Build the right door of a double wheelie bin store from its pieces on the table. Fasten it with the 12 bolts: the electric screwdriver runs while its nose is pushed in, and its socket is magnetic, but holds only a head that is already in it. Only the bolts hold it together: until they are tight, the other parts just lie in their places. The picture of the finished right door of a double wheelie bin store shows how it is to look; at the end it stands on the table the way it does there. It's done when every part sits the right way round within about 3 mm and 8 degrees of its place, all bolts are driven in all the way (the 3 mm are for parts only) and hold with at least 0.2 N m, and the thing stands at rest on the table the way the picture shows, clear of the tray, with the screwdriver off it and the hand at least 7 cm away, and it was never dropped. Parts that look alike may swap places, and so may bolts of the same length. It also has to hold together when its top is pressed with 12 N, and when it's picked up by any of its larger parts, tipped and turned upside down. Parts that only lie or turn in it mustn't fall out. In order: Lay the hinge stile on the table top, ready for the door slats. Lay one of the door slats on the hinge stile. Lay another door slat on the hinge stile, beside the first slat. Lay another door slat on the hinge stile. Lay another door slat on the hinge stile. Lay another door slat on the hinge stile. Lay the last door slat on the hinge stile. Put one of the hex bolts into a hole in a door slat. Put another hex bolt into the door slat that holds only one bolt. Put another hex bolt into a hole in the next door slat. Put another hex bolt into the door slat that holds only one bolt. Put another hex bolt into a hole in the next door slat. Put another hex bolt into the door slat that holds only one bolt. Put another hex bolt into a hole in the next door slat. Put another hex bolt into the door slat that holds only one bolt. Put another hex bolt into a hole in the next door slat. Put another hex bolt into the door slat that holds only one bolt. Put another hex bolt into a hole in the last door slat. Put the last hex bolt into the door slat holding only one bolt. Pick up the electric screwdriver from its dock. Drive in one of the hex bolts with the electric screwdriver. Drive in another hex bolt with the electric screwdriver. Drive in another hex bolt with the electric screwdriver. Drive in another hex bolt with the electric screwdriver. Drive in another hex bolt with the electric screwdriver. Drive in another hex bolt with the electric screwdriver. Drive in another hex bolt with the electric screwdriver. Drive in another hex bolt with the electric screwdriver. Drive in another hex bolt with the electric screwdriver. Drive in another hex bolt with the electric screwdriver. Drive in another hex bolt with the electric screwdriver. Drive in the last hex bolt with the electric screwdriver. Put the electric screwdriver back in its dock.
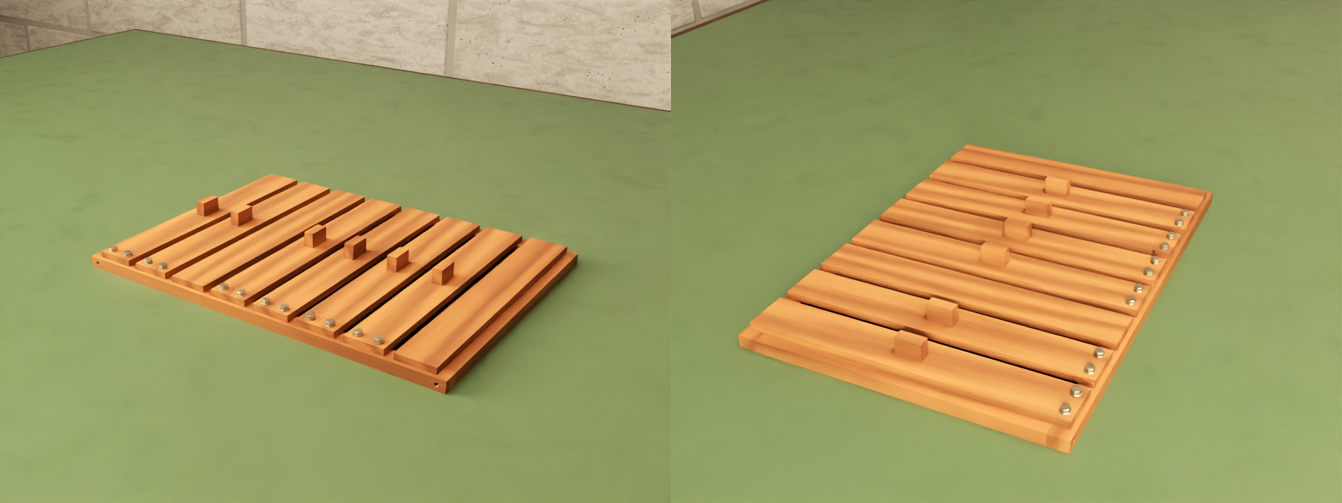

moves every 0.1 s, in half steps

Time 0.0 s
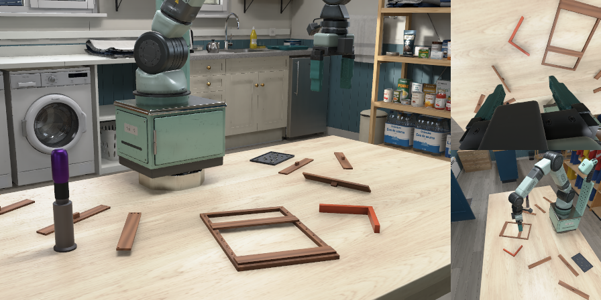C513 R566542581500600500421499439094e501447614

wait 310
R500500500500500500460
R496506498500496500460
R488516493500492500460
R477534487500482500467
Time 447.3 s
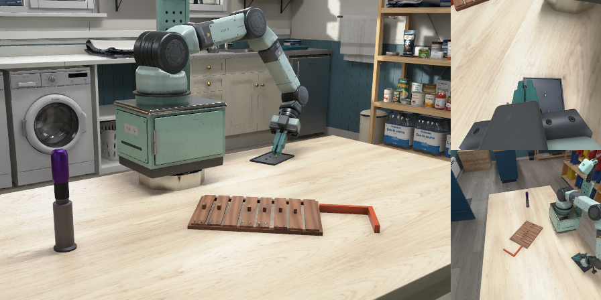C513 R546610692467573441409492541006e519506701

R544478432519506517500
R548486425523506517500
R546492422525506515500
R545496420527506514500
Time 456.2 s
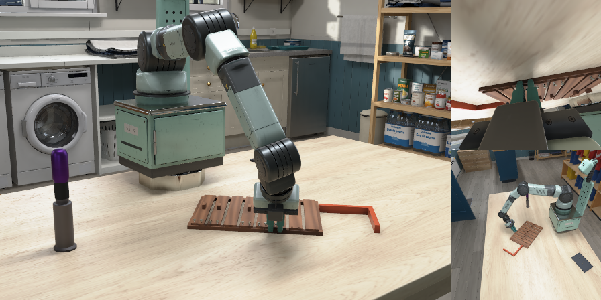C513 R531616540507582556401500512010e492510552

hold
hold
hold
hold
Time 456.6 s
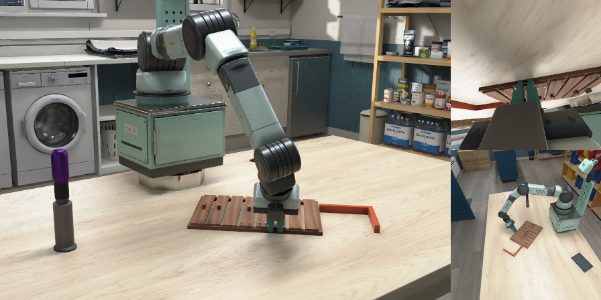C513 R531616540507582556401500512010e492510552

hold
hold
hold
hold
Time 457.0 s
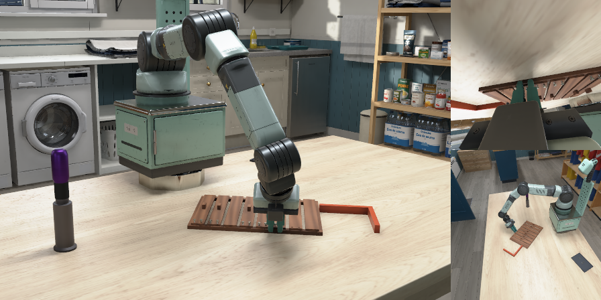C513 R531616540507582556401500512010e492510552

hold
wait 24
R500498500
R500496498
R500492496
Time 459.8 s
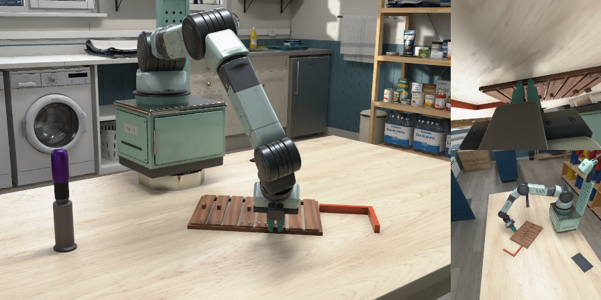C513 R531615540507582556401500512010e492509553

R502482496500498500500
R508472498500492498500
R523472511500478496500
R539476524500462494500
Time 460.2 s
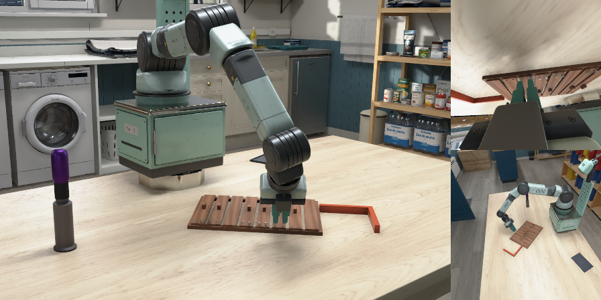C513 R534610541501582557400502500010e494507554

R550482537500450494500
R556488543500444492500e553514525
R559492551505438490500
R557494557505436490500
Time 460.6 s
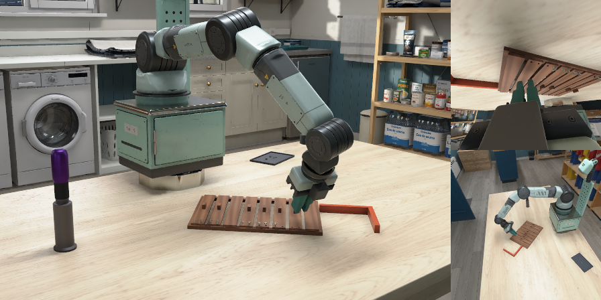C513 R546607551482582555410509458010e506509560

R555496557507440490500
R557494559509438488500
R551496557511440489500
R549500561513442491500
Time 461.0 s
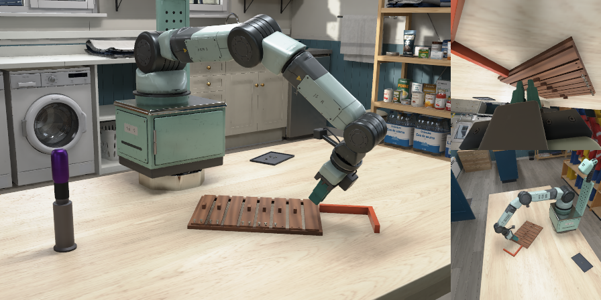C513 R558606564465580548440520423010e518514568

R548500565515440491500
R546498565515440489500
R544498567517442489500
R542500570519442491500
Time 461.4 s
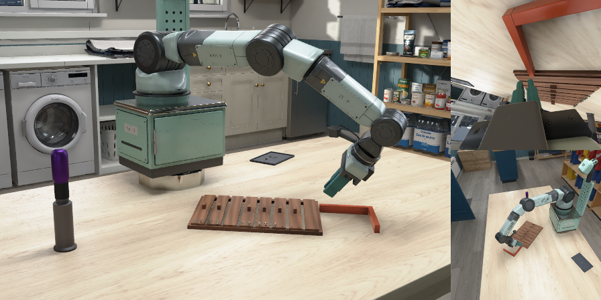C513 R568606578451578538481533408010e529519579

R538502572519442491500
R536500574521440491500
R532500580522442493500
R527504586522444493500
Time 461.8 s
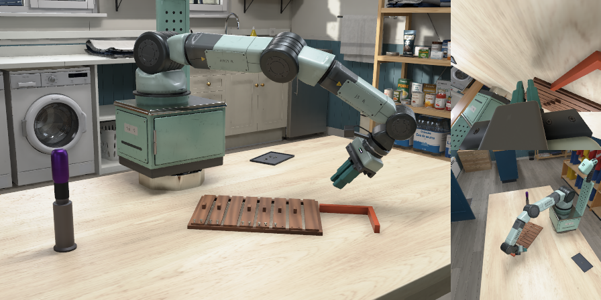C513 R575606595441576527524548415010e538524592

R523504585524444493500
R521502583524444495500
R515502581526442495500
R510500579526444495500
